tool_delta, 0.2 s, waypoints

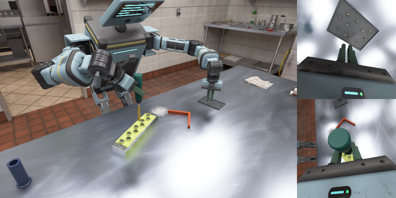R -39 338 656, 57 71 41, 58 0 -82, 29. L 382 547 965, 3 100 0, 91 -3 -40, 8. Base. Camera 601, 0 49 87, 100 0 0

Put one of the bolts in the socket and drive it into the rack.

R500500499500500500471 L501507501498501466501 B500500500
